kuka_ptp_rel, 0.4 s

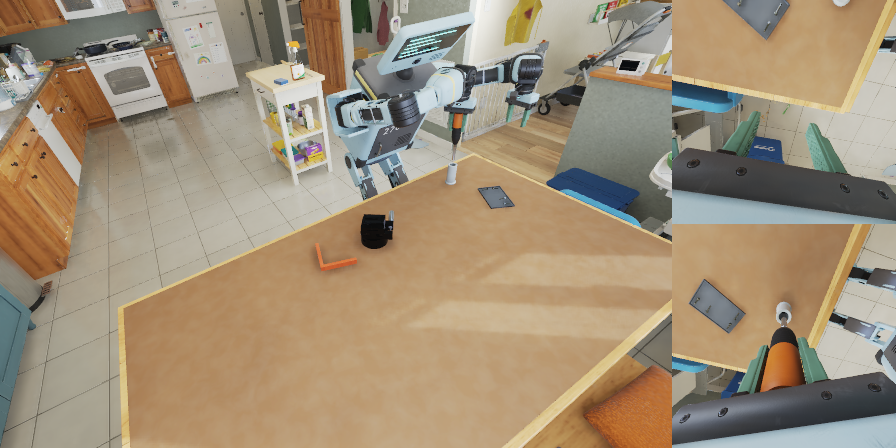R joints 134 -2 -81 97 106 -96 162, 355 97 1023, 0 1 -100, -87 -50 -1, 36. L joints 126 67 -77 114 100 -106 138, 443 343 1006, 0 0 -100, -100 1 0, 60. Torso joints 370. Base. Camera 1273 -916 1617, -71 32 -63, 48 87 -11

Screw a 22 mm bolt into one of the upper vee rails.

R: PTP_REL {A1 -0.02, A2 0.38, A3 0.14, A4 0.35, A5 0.07, A6 -0.15, A7 -0.48}
R: GRIP(0.2)
